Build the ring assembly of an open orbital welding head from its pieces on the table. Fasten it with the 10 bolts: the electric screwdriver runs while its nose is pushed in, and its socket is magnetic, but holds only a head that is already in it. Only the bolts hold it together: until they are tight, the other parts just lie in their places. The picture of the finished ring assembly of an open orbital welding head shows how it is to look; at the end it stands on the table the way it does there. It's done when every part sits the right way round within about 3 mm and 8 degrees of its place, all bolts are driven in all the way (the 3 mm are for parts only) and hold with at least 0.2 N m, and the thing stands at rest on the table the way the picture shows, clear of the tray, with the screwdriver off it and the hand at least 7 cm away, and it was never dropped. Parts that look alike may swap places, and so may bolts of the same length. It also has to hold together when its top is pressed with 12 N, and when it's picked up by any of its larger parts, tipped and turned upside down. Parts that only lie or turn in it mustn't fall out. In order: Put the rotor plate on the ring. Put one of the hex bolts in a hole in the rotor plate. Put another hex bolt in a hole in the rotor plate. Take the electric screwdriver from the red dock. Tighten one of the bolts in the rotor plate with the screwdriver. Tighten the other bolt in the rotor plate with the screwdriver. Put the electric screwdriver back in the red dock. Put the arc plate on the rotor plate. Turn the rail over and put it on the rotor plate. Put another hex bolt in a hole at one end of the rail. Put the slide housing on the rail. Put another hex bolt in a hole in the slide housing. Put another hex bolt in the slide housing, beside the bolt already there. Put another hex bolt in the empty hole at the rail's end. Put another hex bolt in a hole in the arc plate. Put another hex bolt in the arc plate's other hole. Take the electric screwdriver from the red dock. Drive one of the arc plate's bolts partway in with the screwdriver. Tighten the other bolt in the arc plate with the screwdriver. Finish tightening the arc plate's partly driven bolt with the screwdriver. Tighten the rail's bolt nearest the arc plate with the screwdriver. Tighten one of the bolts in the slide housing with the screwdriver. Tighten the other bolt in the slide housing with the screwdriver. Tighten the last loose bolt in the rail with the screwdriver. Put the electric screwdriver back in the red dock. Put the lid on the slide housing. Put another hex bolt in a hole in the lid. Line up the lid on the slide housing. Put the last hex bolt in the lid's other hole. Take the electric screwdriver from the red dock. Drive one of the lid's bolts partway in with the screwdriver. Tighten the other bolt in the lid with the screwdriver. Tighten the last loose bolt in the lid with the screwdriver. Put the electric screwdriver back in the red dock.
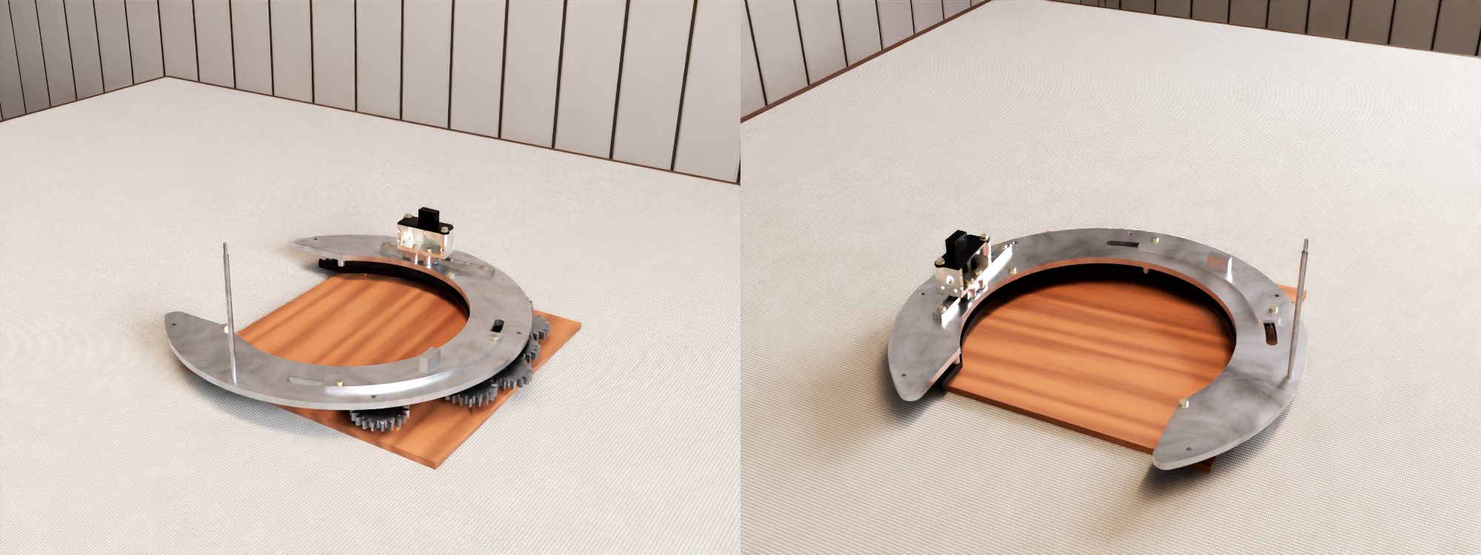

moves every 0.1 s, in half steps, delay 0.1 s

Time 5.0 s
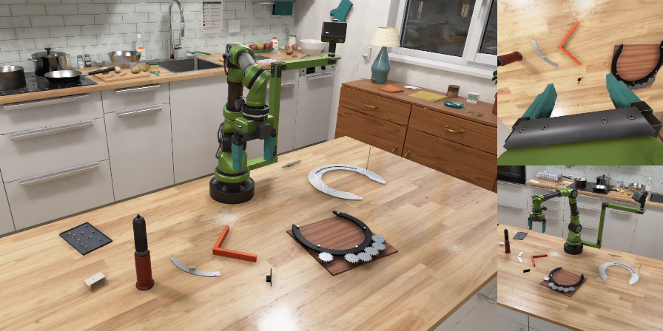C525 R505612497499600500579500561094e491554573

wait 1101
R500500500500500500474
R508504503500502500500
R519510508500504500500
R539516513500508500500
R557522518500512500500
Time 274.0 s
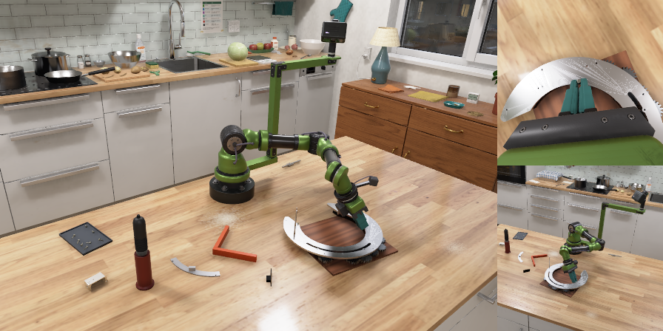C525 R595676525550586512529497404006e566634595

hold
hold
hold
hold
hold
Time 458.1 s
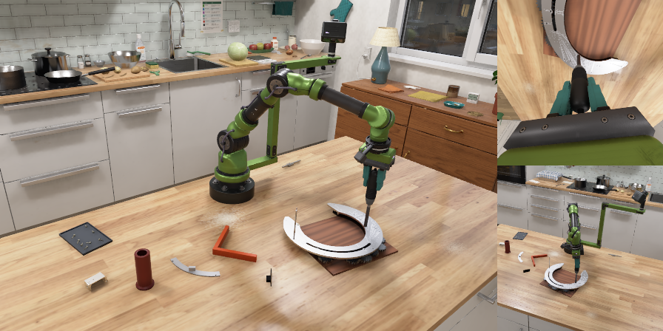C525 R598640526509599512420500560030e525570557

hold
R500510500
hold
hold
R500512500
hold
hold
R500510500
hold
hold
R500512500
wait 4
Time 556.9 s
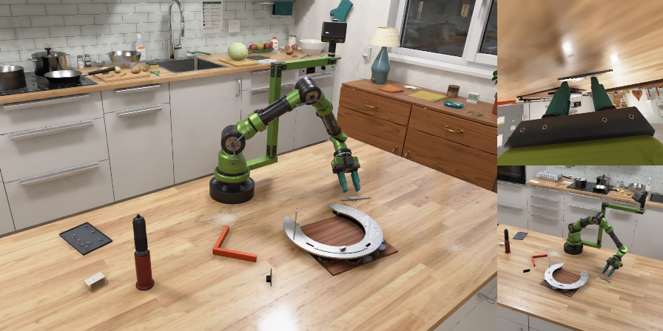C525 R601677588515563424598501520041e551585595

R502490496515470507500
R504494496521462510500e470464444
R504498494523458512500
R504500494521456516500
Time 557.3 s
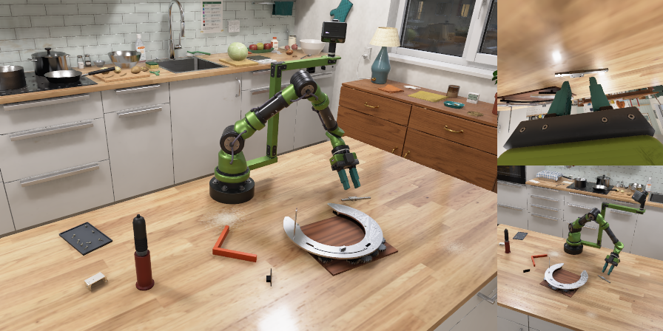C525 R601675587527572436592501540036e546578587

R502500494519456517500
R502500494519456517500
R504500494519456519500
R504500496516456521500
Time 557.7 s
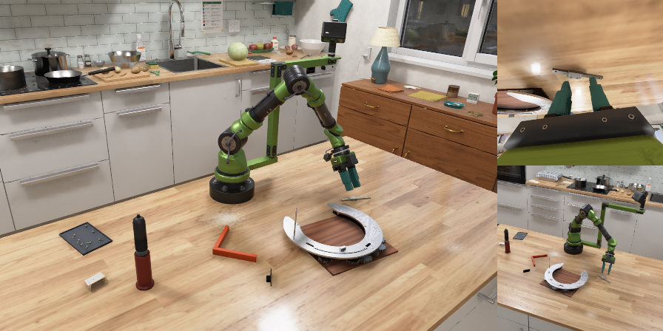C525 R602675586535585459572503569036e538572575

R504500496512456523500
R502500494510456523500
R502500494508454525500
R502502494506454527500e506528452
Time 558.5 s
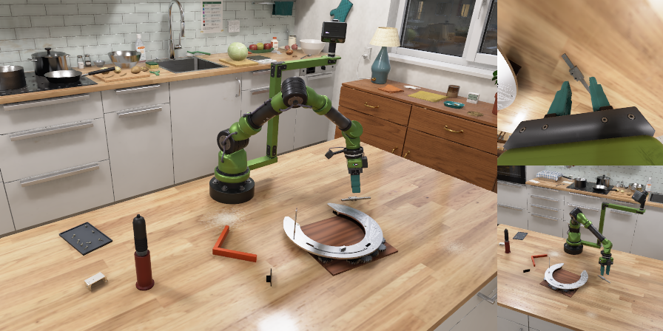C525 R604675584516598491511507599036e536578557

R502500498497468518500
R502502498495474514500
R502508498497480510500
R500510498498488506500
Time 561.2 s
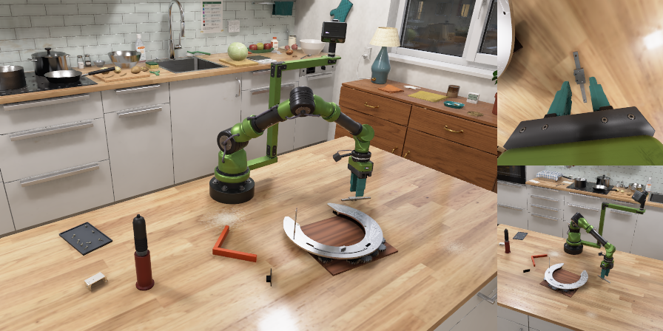C525 R604678583501600491479509597036e542585557

R502520498498502500500
R502518498498502500500
R500512500
R500508500
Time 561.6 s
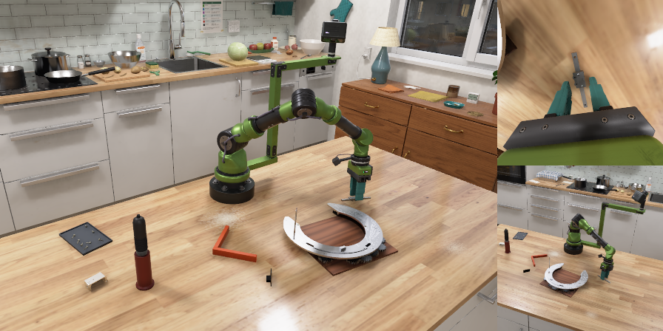C525 R604682583502599490480510597036e544586557

R500506500
hold
hold
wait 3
R500498500498500500464
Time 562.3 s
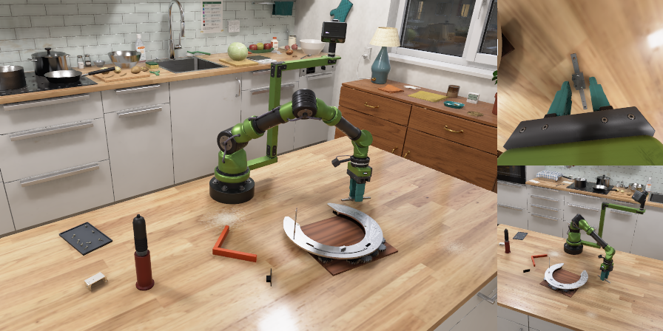C525 R604683583502599490480510597036e544587557

hold
R500500500
Re501506492
hold
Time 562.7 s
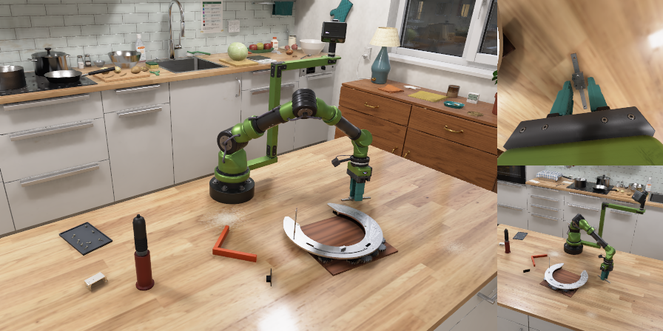C525 R604683583502599489480511597023e544586558

hold
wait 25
R500498500
R500488500
R500472496502502500500
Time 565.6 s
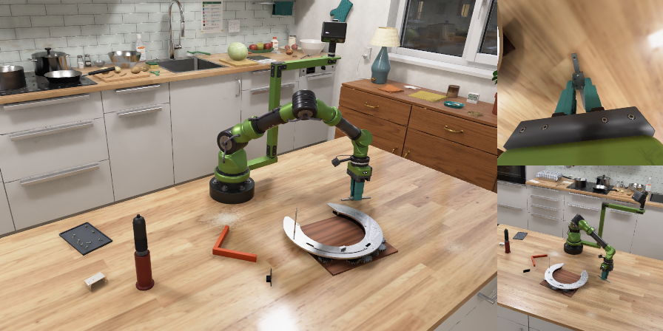C525 R604683583502599489480511597020e544587557

R497454484502510500500
R494444469502520500500
R494450453502534500500
R493464439504544500500
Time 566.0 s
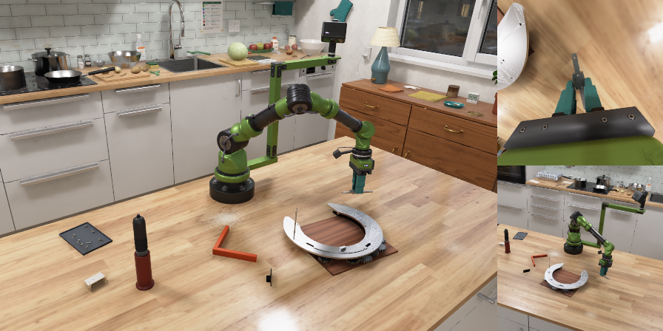C525 R604673578501600490491510599020e539582556

R491480431504548500500
R493488429504550500500
R493494431504550500500
R491498433504548498500e482504473
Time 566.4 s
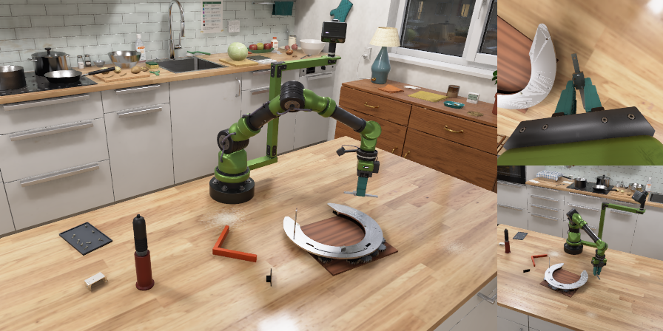C525 R602668563498600494528506596020e534579552

R491500431504548498500
R491500431502548498500
R491502433502548498500
R493504437502546498500
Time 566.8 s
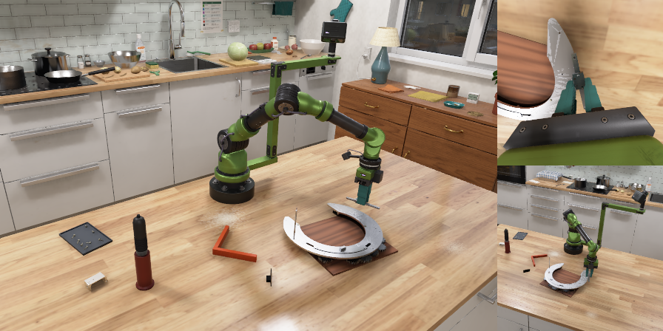C525 R600668548498600497561504579020e530580547

R492504445502540498500
R493506455502532496500
R497514462502526498500
R500518472500518498500
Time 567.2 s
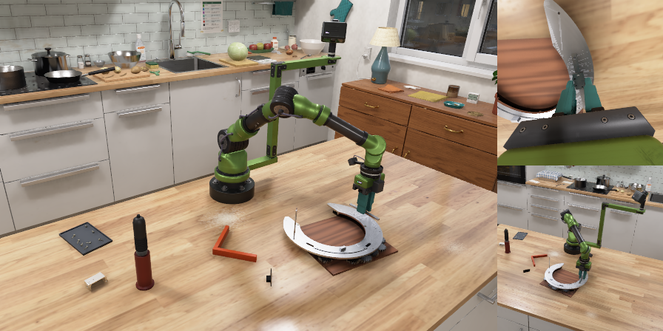C525 R598670536499600500582501558020e527581543

R499518486
R498514496500502500500
R498508500
hold
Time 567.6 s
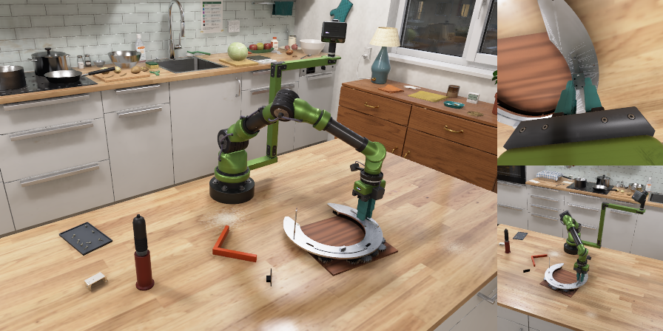C525 R598674534500600500585500553020e528583541

hold
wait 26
R500502500
R500504498500502502500
R500506498
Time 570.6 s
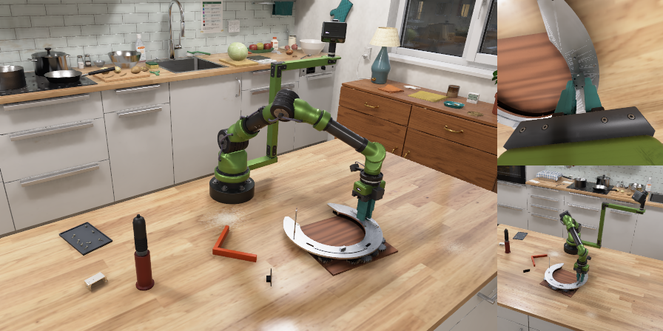C525 R598674534499600500585501553020e528583541

R500506500498500502500e502506496
hold
R500502500
hold
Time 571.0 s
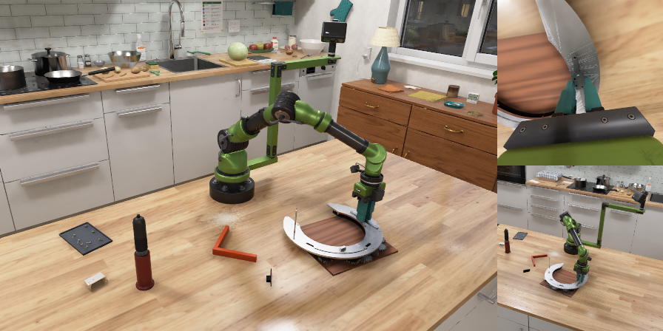C525 R598675534498600499585502552020e528585541

R500502500
R500502500
R500502500
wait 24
R500502500500500500514
R500502500500500500509
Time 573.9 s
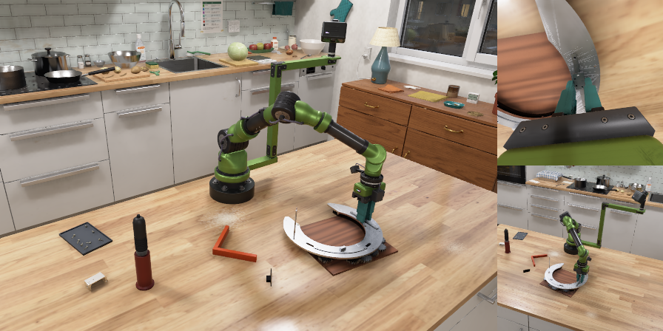C525 R598675534498600499585502552020e528585541

hold
hold
hold
R500500500
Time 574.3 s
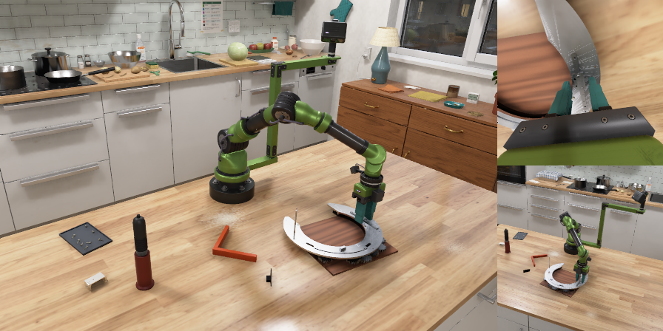C525 R598676534498600499585502552029e528585541

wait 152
R500490500
R498476500
R492454497498508498500
R480436496494518498483
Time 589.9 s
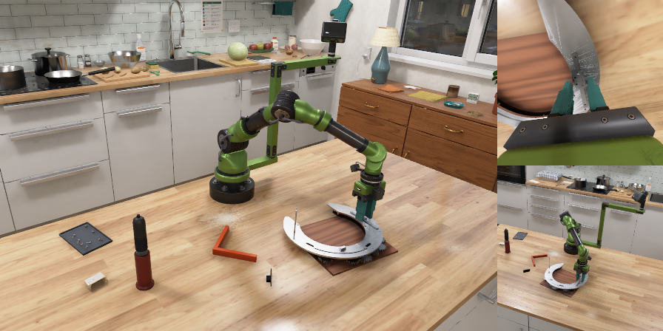C525 R598673534498600499585502552029e528583541

R470424496490526495500
R462420493488532495500
R451424488488534495500
R441432483486534495500e441448542
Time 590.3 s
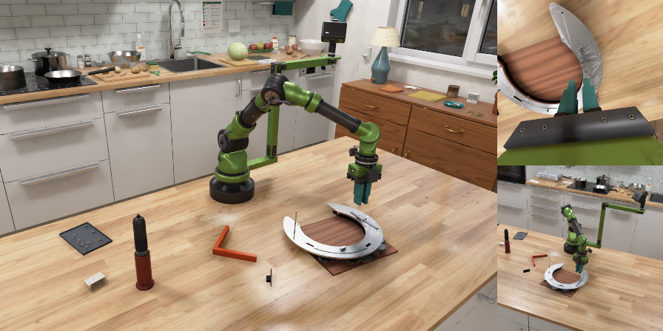C525 R591657532501600492594502535012e519572548

R432446473486534497500
R425458464488532499500
R419470460490528499500
R413480459490526501500
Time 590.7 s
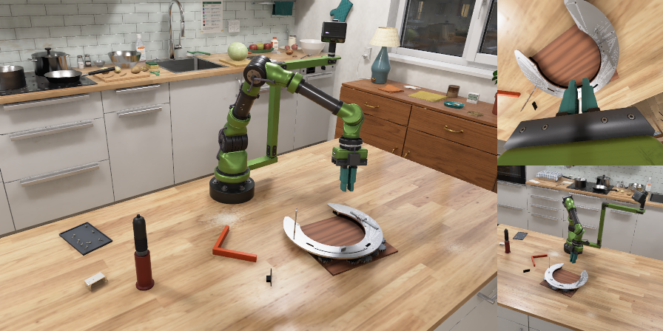C525 R577644527501598482599501510012e506561559

R411484459490526501500
R413486459490524501500
R411492455490524501500
R409498453490522501500
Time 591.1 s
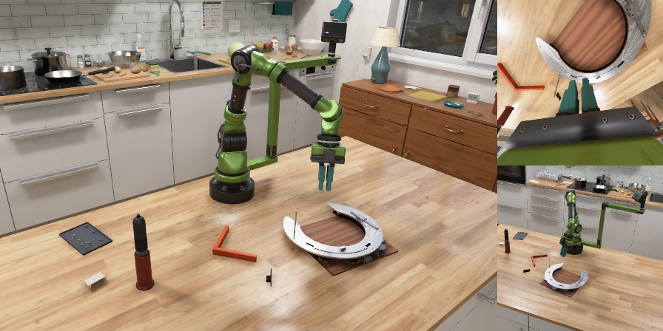C525 R557640518497597474600501491012e497555570

R407500453492520503500
R407500455492520503500
R407500459492522503500
R405500463492522503500
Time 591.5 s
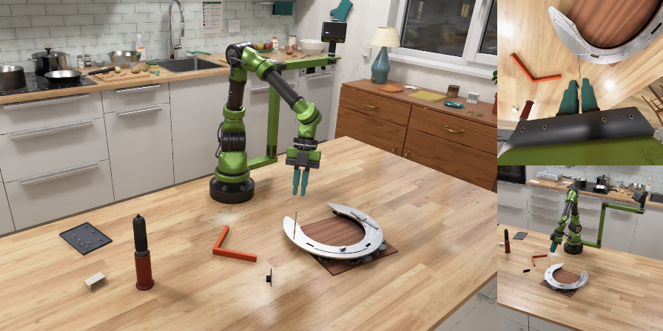C525 R536640508491595469597501474012e493554577

R404500466492520503500
R404498470492520503500
R404498474492522503500
R405496479492522505500
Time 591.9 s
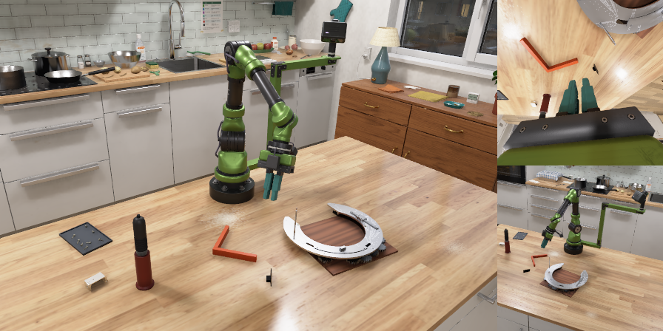C525 R515640500484592465591501459012e491553582

R403496482492520505500
R401498484492520505500
R400500490494520506500
R400498494494520506500
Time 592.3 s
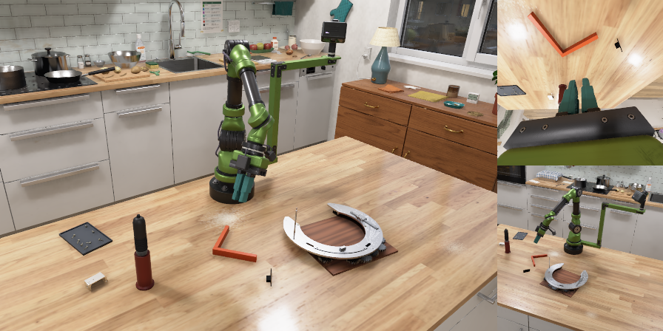C525 R493640496475589463583501445012e490553585

R400500498494520506500
R402502500494522506500
R402500502494522506500
R399500504494520506500
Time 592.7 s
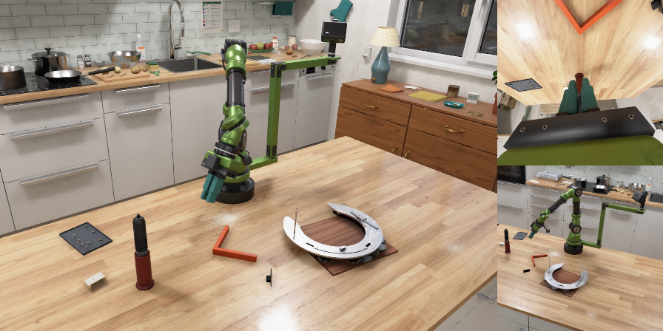C525 R471640496466587464574501432012e489553585

R399500508493518508500
R401500510495520508500
R403502511495520508500
R403504511495520508500
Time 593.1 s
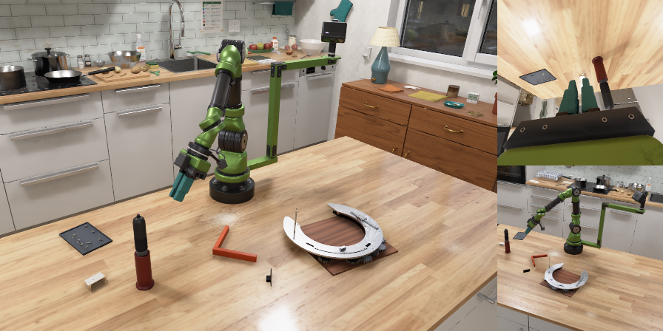C525 R449640498456583466563501422012e487553583

R403504513495520508500
R402506517493522508500
R403512515493522508500e489506461
R401516512495524510500
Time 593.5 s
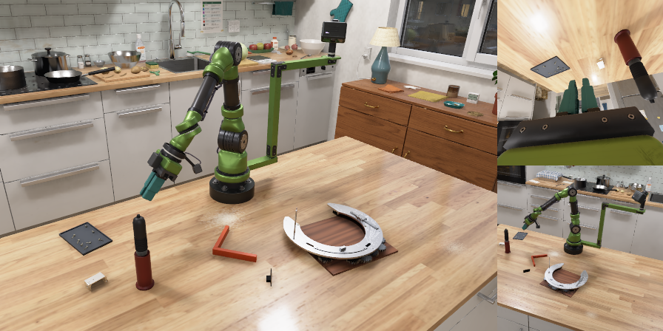C525 R427641501447579470549500413012e483554578

R401520510495526512500
R405528511495526512500
R415540505497528512500
R424554502497532512500
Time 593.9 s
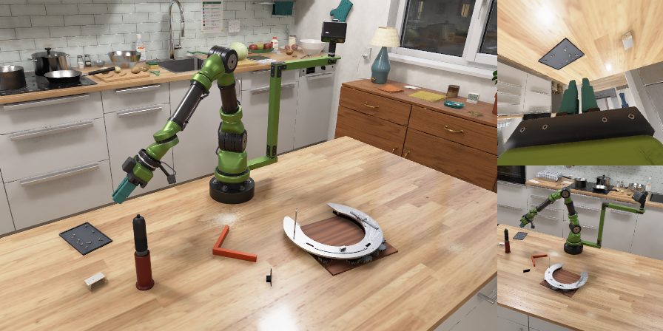C525 R406646504437574479532500405012e479557565

R438568497497532514500
R452578494497530514500
R464576493497528514500
R472570496497524512500
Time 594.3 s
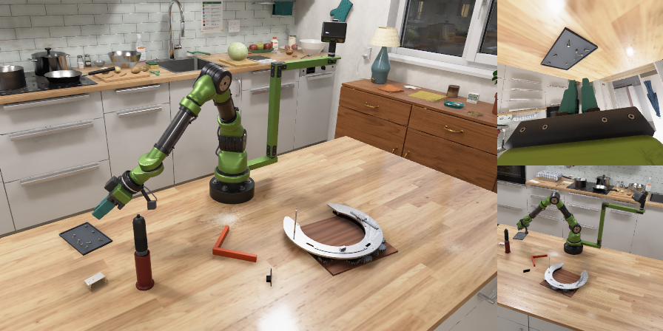C525 R391660504426568494509501400012e476568544

R478560496499520508500
R482550495500514506500
R486538497500508504500
R490524499
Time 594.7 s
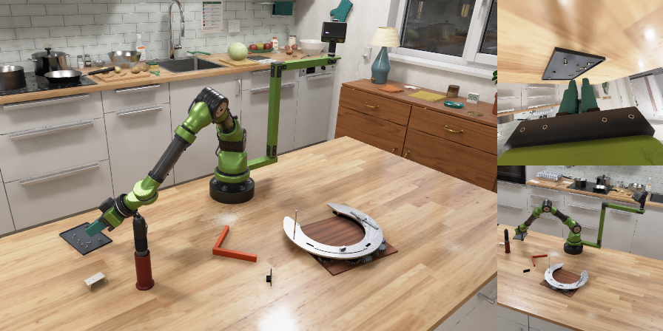C525 R385674503422562506493500400012e474582530

R494512500
R498504500500500500500
hold
hold
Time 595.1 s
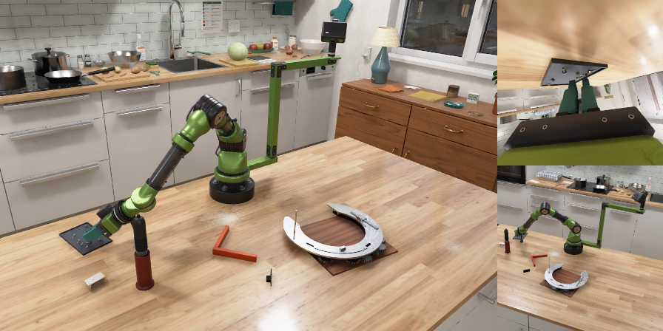C525 R384677503421561507491500400012e474585528

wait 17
R500504500
R496508500
R494512502
R494516502
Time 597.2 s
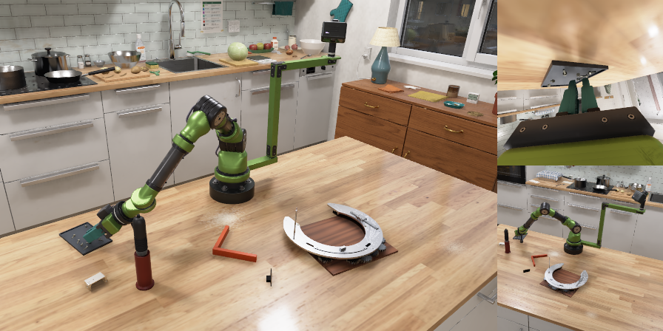C525 R384678503421562507492500400012e473586527

R496514502
R496510502
hold
R498502502
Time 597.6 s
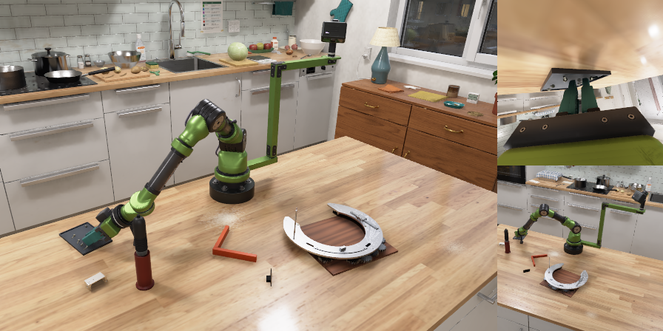C525 R383681504421561507491500400012e473588526

R500502500500500500488
R500502500
hold
hold
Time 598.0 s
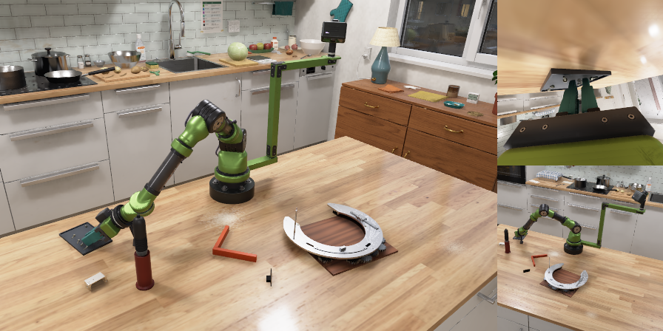C525 R382681504421561507491500400012e473588526

hold
hold
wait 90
R502498500
R508486499
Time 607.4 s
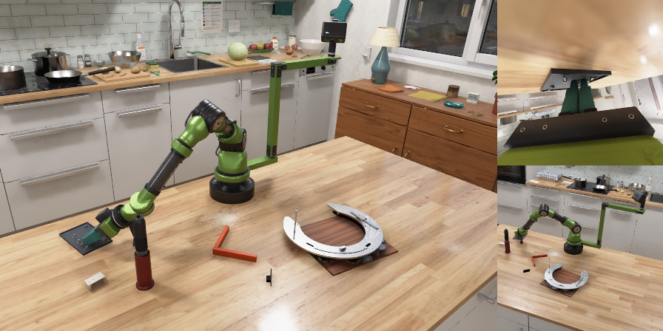C525 R382681504421561507491500400006e473588526

R518468499500500498500
R530448502499498492500
R538432505499496486500
R542424507500494480500
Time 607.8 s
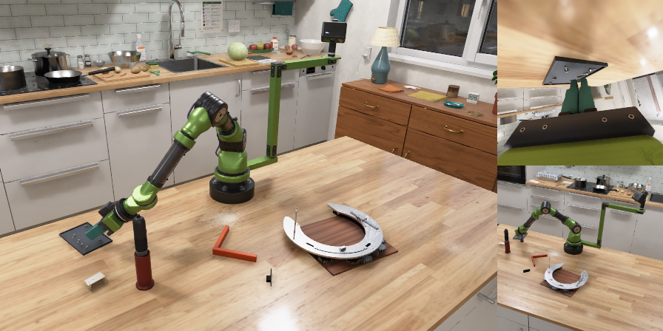C525 R386674504423563506492500400006e474581530

R550424508502492478500
R566434503502492478500
R580448498502494478500
R589462495502494480500
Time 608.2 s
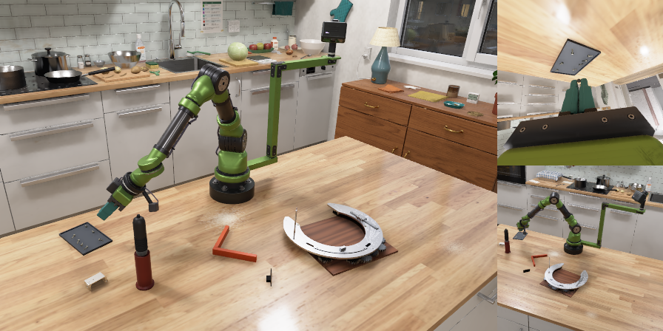C525 R398658505433574502498500400006e475565548

R593474491501494482500
R597482489501494484500
R597486487501496484500
R595490487501496484500
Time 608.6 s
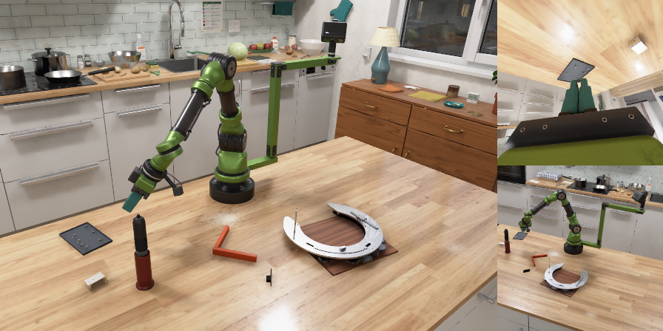C525 R418651503444583499503501400006e480559559

R597494487501496486500
R599496486501496488500
R597498485503496488500
R597498489503496488500
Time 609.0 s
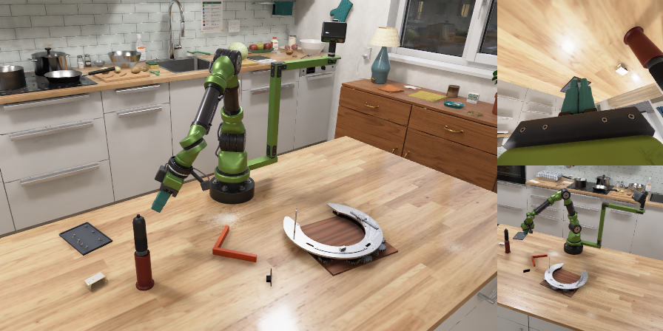C525 R440649500453588498506501400006e485557564

R599498492501496488500
R599500494501496488500
R599500494501496488500
R597500493503496488500
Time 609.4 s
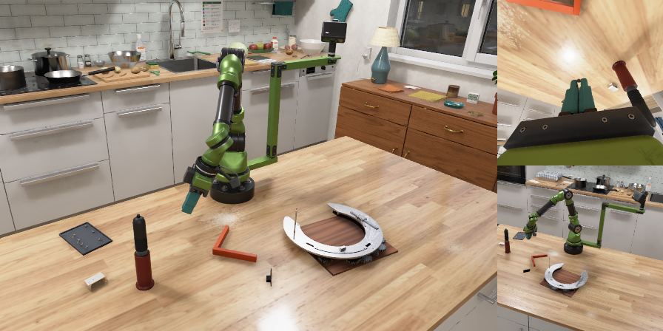C525 R462649497460592498509501400006e488556565

R594500497503496488500
R596502505501496486500
R598502510501496486500
R597502514503496488500e506500498
